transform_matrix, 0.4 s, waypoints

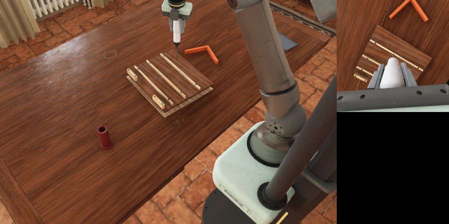R 617 -99 258, 5 -10 -99, -87 -50 0, 34. Base. Camera -118 625 963, 47 -43 -77, -68 -74 0
matrix: 0.492 -0.869 0.052 0.617 -0.864 -0.495 -0.095 -0.099 0.109 0.002 -0.994 0.258; gripper: 0.034
base: 0.000 0.000 0.000

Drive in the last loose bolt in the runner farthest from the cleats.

matrix: 0.492 -0.869 0.058 0.694 -0.863 -0.496 -0.096 -0.108 0.112 -0.003 -0.994 0.254; gripper: 0.024
